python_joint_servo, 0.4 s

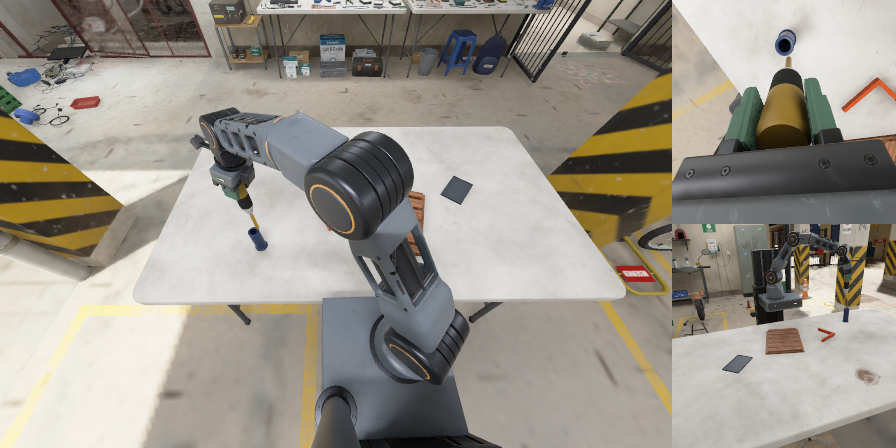R joints -46 29 80 9 58 152, 431 419 323, 7 25 -97, 94 -33 -2, 37. Torso joints 518. Base. Camera 11 165 773, 55 -2 -83, -3 -100 0
arm.servo_j([-0.804, 0.507, 1.391, 0.158, 1.007, 2.646])
arm.gripper.move(0.037)
torso.move(0.518)
base.move(0.000, 0.000, 0.000)

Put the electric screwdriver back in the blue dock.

arm.servo_j([-0.840, 0.566, 1.323, 0.135, 1.010, 2.655])
arm.gripper.move(0.028)
